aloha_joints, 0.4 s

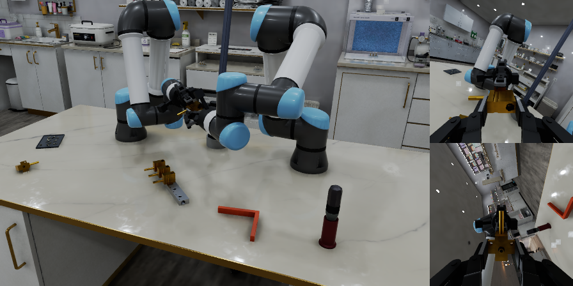R joints 43 21 136 249 91 111, 371 42 301, 75 66 2, -22 28 -93, 42. L joints 4 22 90 25 41 -157, 410 82 304, -71 -71 -3, -67 65 36, 42. Camera 1453 545 674, -86 -33 -39, -36 93 1
[0.065, 0.389, 1.564, 0.433, 0.724, -2.742, 0.50, 0.742, 0.373, 2.382, 4.344, 1.589, 1.935, 0.49]

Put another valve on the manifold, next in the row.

[0.065, 0.388, 1.565, 0.434, 0.724, -2.740, 0.38, 0.743, 0.371, 2.383, 4.343, 1.589, 1.935, 0.66]
